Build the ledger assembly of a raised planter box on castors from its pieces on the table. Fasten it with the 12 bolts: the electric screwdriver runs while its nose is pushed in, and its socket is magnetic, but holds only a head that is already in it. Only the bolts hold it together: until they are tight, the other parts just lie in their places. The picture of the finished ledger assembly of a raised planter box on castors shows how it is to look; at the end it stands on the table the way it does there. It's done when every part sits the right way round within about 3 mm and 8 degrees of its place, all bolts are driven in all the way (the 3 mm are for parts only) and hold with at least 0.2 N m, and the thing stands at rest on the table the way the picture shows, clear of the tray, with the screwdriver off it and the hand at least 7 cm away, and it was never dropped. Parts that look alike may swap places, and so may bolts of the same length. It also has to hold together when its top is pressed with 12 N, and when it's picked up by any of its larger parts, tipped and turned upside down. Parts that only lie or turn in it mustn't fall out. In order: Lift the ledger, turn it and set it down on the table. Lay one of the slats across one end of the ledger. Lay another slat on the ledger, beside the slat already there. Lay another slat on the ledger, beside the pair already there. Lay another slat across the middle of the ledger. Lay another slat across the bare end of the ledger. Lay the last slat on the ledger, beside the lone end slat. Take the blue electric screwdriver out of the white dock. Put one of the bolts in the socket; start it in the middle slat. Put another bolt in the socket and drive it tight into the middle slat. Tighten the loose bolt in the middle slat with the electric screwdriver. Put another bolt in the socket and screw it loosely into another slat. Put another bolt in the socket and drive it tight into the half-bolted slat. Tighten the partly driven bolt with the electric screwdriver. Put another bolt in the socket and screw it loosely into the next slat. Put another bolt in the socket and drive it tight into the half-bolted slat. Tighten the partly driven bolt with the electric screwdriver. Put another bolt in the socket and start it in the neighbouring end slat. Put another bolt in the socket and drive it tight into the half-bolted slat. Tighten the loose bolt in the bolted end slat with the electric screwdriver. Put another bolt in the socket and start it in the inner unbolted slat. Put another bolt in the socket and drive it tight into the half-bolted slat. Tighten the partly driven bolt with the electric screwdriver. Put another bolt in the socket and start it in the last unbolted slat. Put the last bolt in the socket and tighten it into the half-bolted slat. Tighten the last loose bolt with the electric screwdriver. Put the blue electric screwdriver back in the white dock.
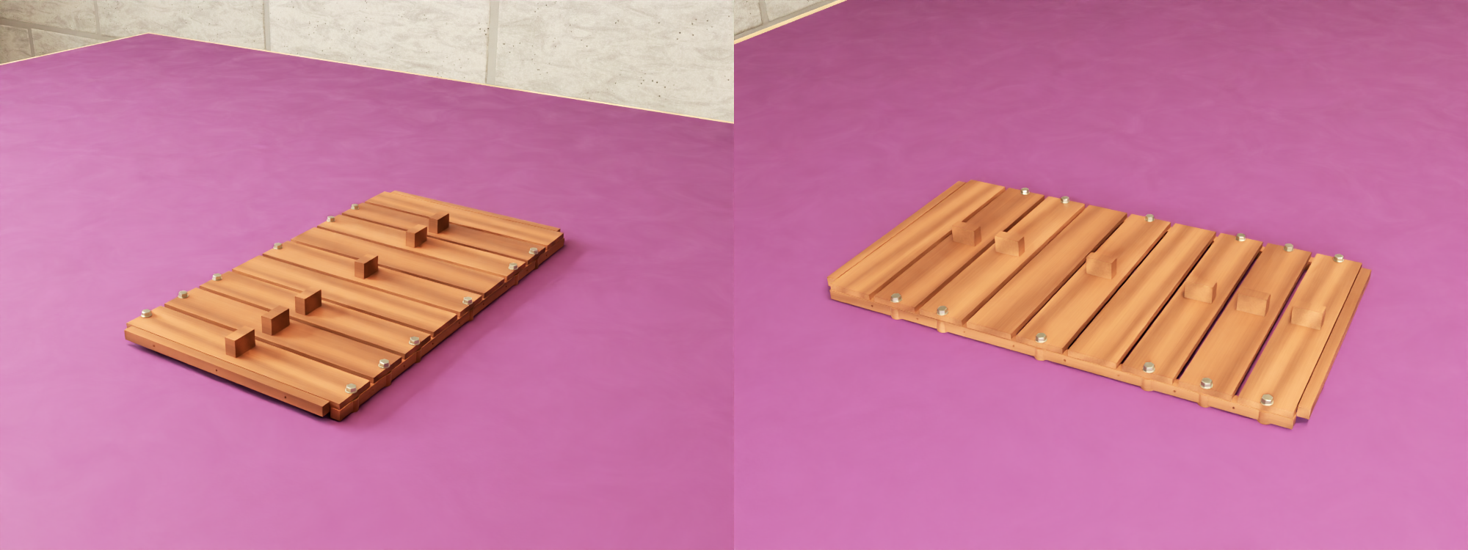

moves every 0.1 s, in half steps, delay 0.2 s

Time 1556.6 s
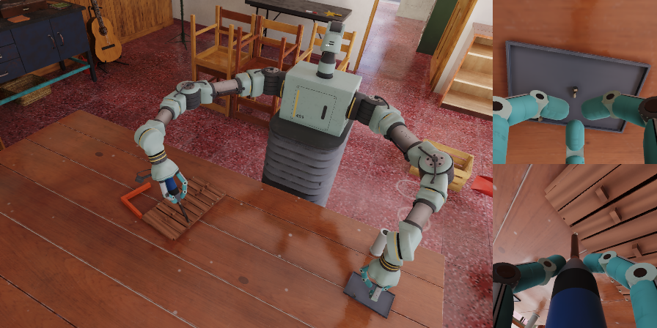C540 R455720460537589473525519595021t500481646i517509646m483508646e459660543 L623742388499600500599501511015t500516632i513493632m487493633e661654442

Rt498519490
Rt498519490
Rt498519490m529486480
Rt498519490
Rt498519490
Rt498519490
Rt498519490
Rt498519490
Rt498519490
Rt498519490
Rt498519490
Rt498519490
Rt498519490
Rt498519490
Rt498519490
Rt498519490
Rt498519490
Rt498519490
Rt498519490
Rt498519490
Rt498519490
Rt498519490
Rt498519490
Rt498519490
Rt498519490
Rt498519490
Rt498519490
Rt498519490
Rt498519490
Rt498519490
Rt498519490
Rt498519490
Rt498519490
Rt498519490
Rt498519490
Rt498519490m529485480
Rt498519490
Rt498519490
Rt498519490
Rt498519490
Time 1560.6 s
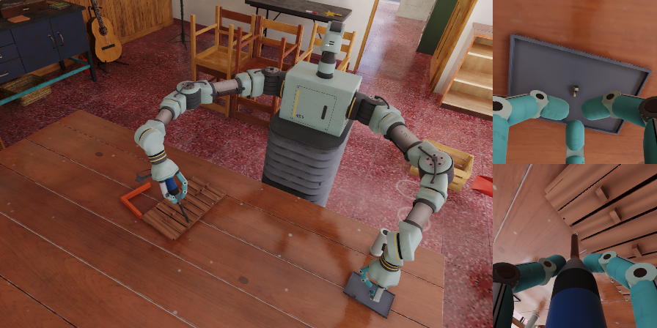C540 R455720460537589473525519595021t500481646i517509646m483508646e459660543 L623742388499600500599501516015t500516632i513493632m487493633e661654442

Rt498519490
Rt498519490
Rt498519490
Rt498519490
Rt498519490
Rt498519490
Rt498519490
Rt498519490
Rt498519490
Rt498519490
Rt498519490
Rt498519490
Rt498519490
Rt498519489
Rt498519489
Rt498519490
Rt498519490
Rt498519490
Rt498519490
Rt498519490
Rt498519490
Rt498519490
Rt498519490
Rt498519490
Rt498519490
Rt498519490
Rt498519490
Rt498519490
Rt498519490
Rt498519490
Rt498519490
Rt498519490
Rt498519490
Rt498519490
Rt498519490
Rt498519490
Rt498519490
Rt498519490
Rt498519490
Rt498519490
Rt498519490
Rt498519490
Rt498519490
Rt498519490
Rt498519490
Rt498519490
Rt498519490
Rt498519490
Rt498519490
Rt498519490
Rt498519490
Rt498519490
Rt498519490
Rt498519490
Rt498519490
Rt498519490
Rt498519490
Rt498519490
Rt498519490
Rt498519490
Rt498519490
Rt498519490
Rt498519490
Rt498519490
Rt498519490
Rt498519490
Rt498519490
Rt498519490
Rt498519490
Rt498519490
Rt498519490
Rt498519490
Rt498519490
Rt498519490
Rt498519490
Rt498519490
Rt498519490
Rt498519490
Rt498519490
Rt498519490
Rt498519490
Rt498519490
Rt498519490
Rt498519490
Rt498519490
Rt498519490
Rt498519490
Rt498519490
Rt498519490
Rt498519490
Rt498519490
Rt498519490
Rt498519490
R503492504t498519490
R503486504t498519490
R509476503502504500500t498519490
R520466501504508499500t498519490
R540462495508514499500t498519490
R561458490513522496500t498519490
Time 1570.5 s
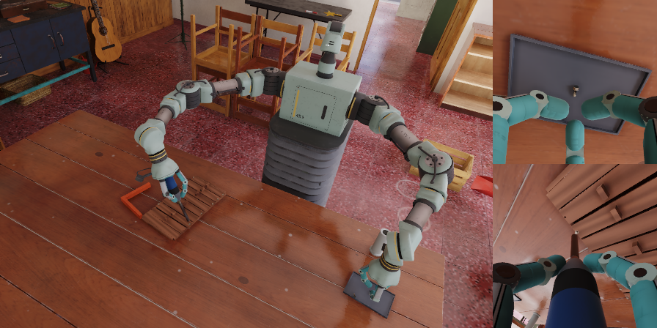C540 R456718460537589473526518595021t500481646i517509646m483508646e459659543 L623742388499600500599501516015t500516632i513493632m487493633e661654442

R581462487517528493500t498519490
R593466487521534492500t498519490m529486479
R601470485521538492500t498519490 L500502502500504500500
R603470485523538494500t498519490 L498512502500514500500
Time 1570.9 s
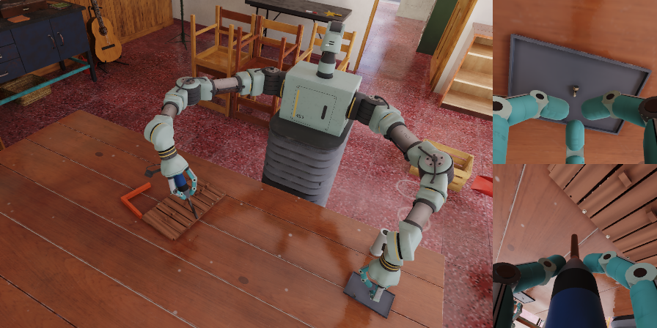C540 R466712459536590475539510592021t500481646i517509646m483508646e459655544 L623742388499600500599501516015t500516632i513493632m487493633e661654442

R603468485523540494500t498519490 L498526502500524500500
R603468485523540494500t498519490 L498536502500526498500
R605470485523540494500t498519490 L498538502498522500500
R605470485521540494500t498519490 L499532504
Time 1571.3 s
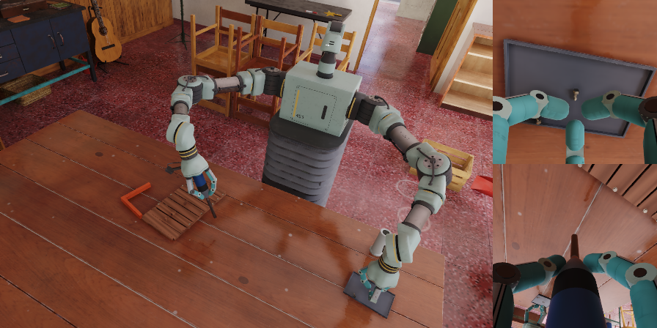C540 R483708456534592480559496581021t500481646i517509646m483508646e461652540 L622745388500600501600500507015t500516632i513493632m487493633e660655441

R605472485521540494500t498519490 L501522504
R605472487521540494500t498519490 L503514504
R605470485521540494500t498519490 L503510504t500500501
R603472485522540496500t498519490 Li500500501
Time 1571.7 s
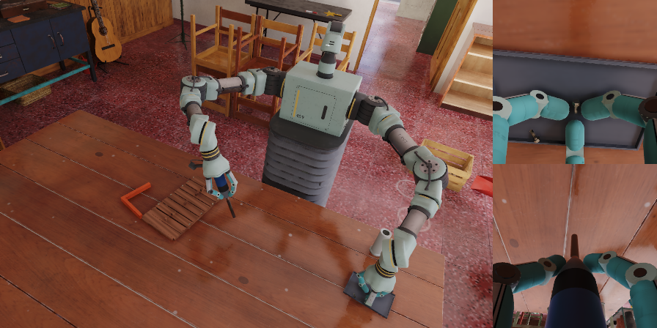C540 R501703453533593484576484563021t500481646i517508646m483508646e465648533 L622750388499600500600501500014t500515632i513493632m487493632e659659441

R601472483522540498500t498519490 Lm501500500
R601474483522540498500t498519490 Lt500498500i497501499m503502499
R596472482520538499500t498519490 Lt500496498i494503497m506503497
R588474483518536499500t498519490 Lt500496498i494503496m506504496
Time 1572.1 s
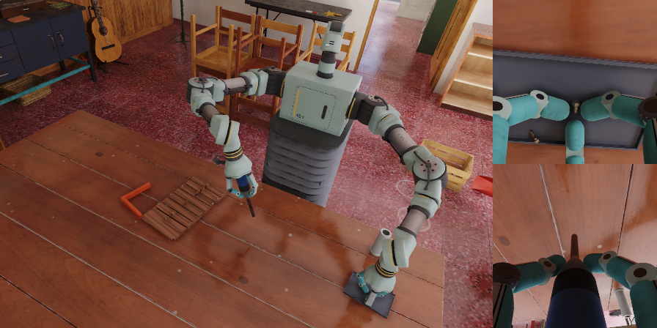C540 R519699451531594489588476541021t500481646i517508646m483508646e472645523 L622751388499600499600501500013t500515632i513493632m488493632e658660441

R573478488514530500500t498519490
R554482493510522498500t498519490 Lt500498500i497502499m502502499
R534488498506514499500t498519490 Lt500499501m502501500
Rt498519490
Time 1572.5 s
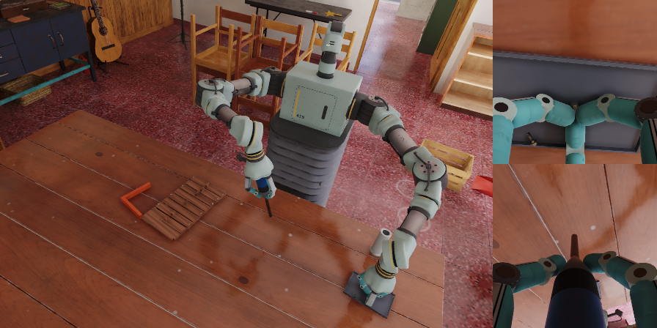C540 R534696448529595493594472519021t500481646i517508646m483508646e481642514 L622751388499600500600501500002t500510628i508496628m493497628e658660441

Rt498519490 Lt500499501m503501499
Rt498519490 Lm503501499
Rt498519490 Lt500498501
Rt498519490
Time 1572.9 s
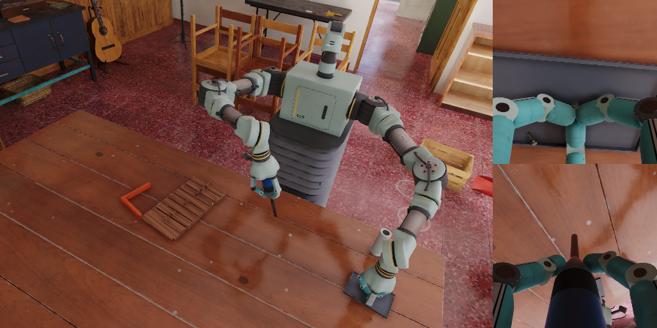C540 R537695447529595494595472515021t500481646i517508646m483508646e484641512 L622751388499600500600501500001t500510629i508496629m493497629e658660441

Rt498519490 Li497502499
Rt498519490
Rt498519490 Li497502499m503501499
Rt498519490 Lt500500501i499501500m501500500
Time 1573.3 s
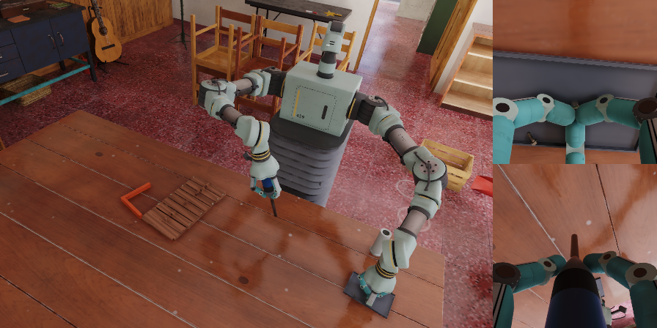C540 R537695447530595493595472515021t500481646i517508646m483508646e484641512 L622751388499600499600501500001t500509629i508496629m493496629e658660441

Rt498519490
Rt498519490
Rt498519490 Lt500499501i498501500m502501500
Rt498519490 Li497502499m503501499
Rt498519490 Lt500498500
Rt498519490 Lt500499500i498501499m502501499
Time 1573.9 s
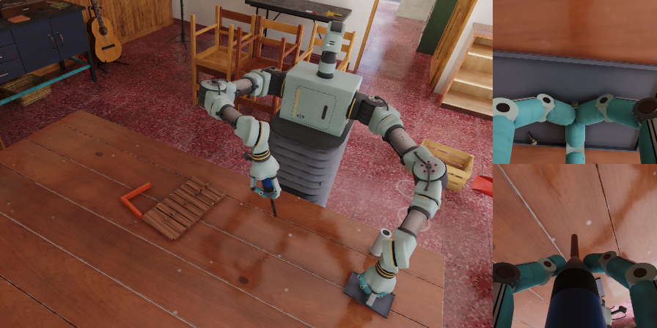C540 R537695447530595493595472515021t500481646i517508646m483508646e484641512 L622751388499600499600501500001t500509630i508496629m493497630e658660441

Rt498519490 Lt500499501i499501500m502500500
Rt498519490 L501506504
Rt498519490 L505506503
Rt498519490 L506506501i498501500
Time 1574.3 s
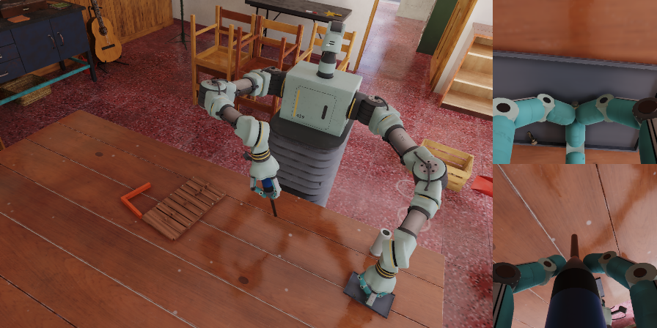C540 R537695447530595493595472515021t500481646i517508646m483508646e484641512 L622751388499600499600501500001t500509630i508496630m493497630e658660441

Rt498519490 L508506501
Rt498519490 Lt500499500i497502499m503502499
Rt498519490 L506506501t500499500
Rt498519490 Li498502499m502501499
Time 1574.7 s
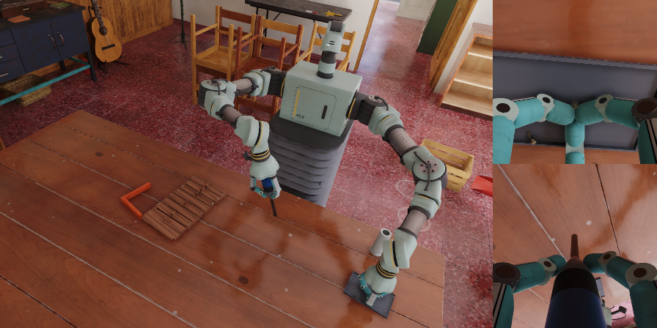C540 R536695447530595493595472515021t500481646i517508646m483508646e484641512 L623751388499600500600501500001t500509630i508495630m493496630e658660441

Rt498519490 Lt500503502i502499502m498499502
Rt498519490 Lt500501501i500500501m500500501
R500494502t498519490 Lt500499500i497502499m503502499
Rt498519490 Lt500497499i495503497m505503497
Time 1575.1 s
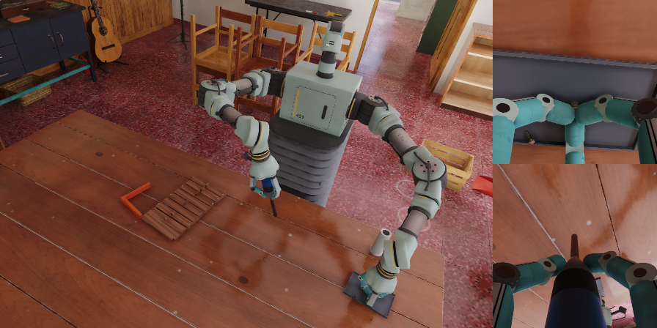C540 R536695447530595493595472515021t500481646i517508646m483508646e484641512 L623751387499600500600501500001t500509630i508495630m494496630e658660441

Rt498519490
R500496502t498519490
Rt498519490
Rt498519490
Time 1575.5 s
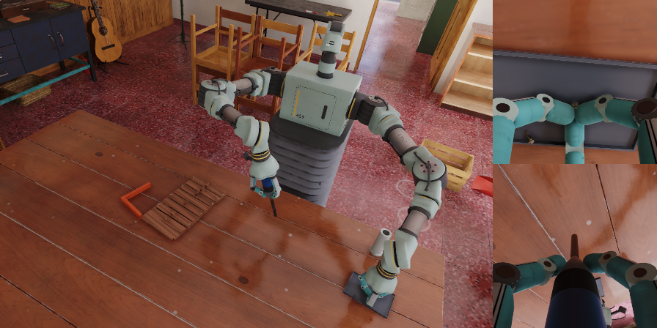C540 R536695447530595493595472515021t500481646i517508646m483508646e484641512 L623751387499600500600501500001t500508630i508495630m494496630e658660441

Rt498519490
Rt498519490
Rt498519490
Rt498519490
Rt498519490
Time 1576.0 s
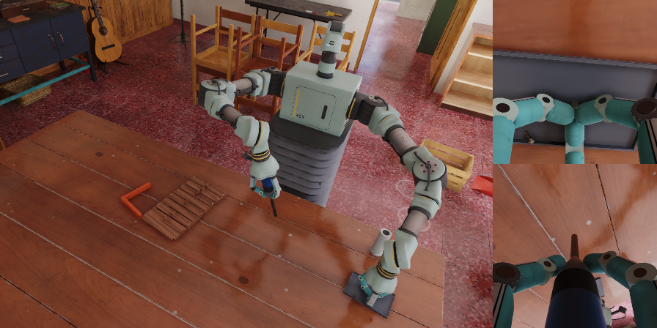C540 R536695447530595493595472515021t500481646i517508646m483508646e484641512 L623751387499600500600501500001t500508630i508495630m494496630e658660441

Rt498519490
Rt498519490
Rt498519490
Rt498519490
Rt498519490
Rt498519490
Rt498519490
Rt498519490
Rt498519490
Rt498519490 L505504503
Rt498519490 L505498505
Rt498519490 L505492505
Rt498519490 L505486505
Rt498519490 L503484504
Rt498519490 Li495503497
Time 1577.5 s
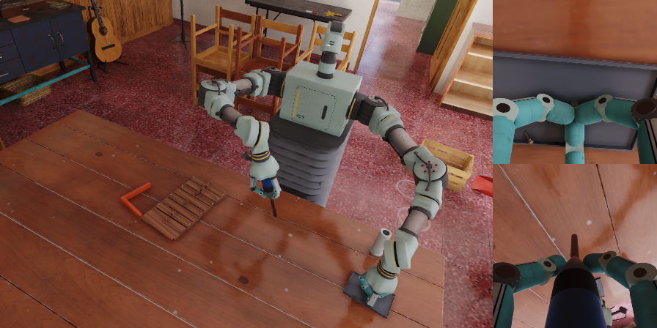C540 R537695447530595494595472515021t500481646i517508646m483508646e484641512 L623751387499600500600501500001t500508630i508495631m494496631e659660441

Rt498519490 L499490504
Rt498519490
Rt498519490
Rt498519490 Lt500499500i497502499m503502499
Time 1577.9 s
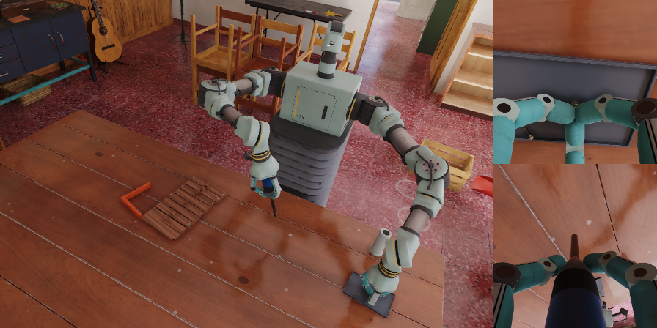C540 R537695447530595493595472515021t500481646i517508646m483508646e484641512 L624749387499600500600501500000t500509631i508496631m494496631e659659441

Rt498519490
Rt498519490 Lt500498499i497502498m503502498
Rt498519490 Lt500497498i495502497m505502497
Rt498519490 Lt500496498i495503496m505503496
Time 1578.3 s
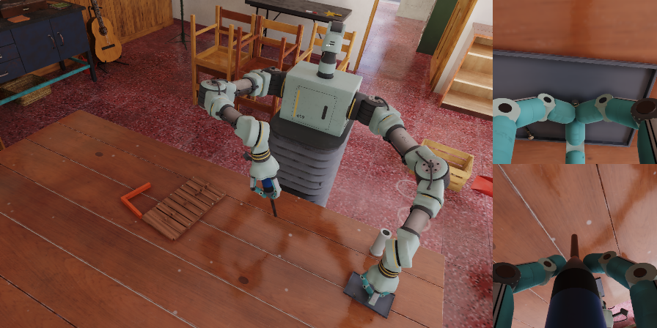C540 R537695447530595494595472515021t500481646i517508646m483508646e484641512 L624749387499600500600501500000t500509631i507496632m494497632e659659441

Rt498519490 Lt500495498i494503496m506503496
Rt498519490 Lt500496498i495503496
Rt498519490 Lt500498499i496502498m504502498
Rt498519490 Lt500497499
